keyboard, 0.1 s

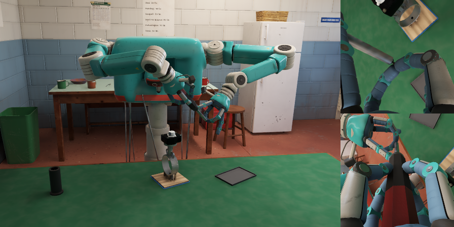R 64 244 1085, 54 69 48, -79 61 2, 21, tips 0 -17 123, 18 0 122, 0 18 123, -16 0 123. L 152 356 1161, -57 73 -38, -49 7 87, 0, tips 0 5 111, 85 0 118, 0 -5 111, -75 0 122. Base. Camera 587, 0 27 96, 100 -1 0

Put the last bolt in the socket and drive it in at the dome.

R> r1 i1 e2 j1 x15
